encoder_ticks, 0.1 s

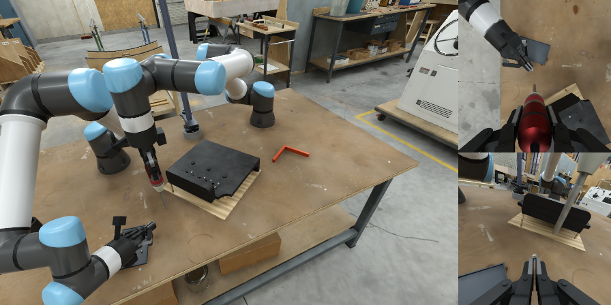R joints -16 41 82 60 63 -1, 571 -310 82, -64 66 -40, 62 75 23, 2. L joints 44 48 30 79 88 -42, 541 -241 289, -1 -3 -100, -100 -7 1, 37. Camera 1076 -218 724, -72 29 -63, 41 91 -5
1868,2516,2983,2736,2763,2031,2,2549,2595,2390,2952,3055,1568,37

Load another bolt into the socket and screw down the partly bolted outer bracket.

1852,2527,2990,2706,2714,2081,2,2549,2596,2387,2949,3055,1568,27
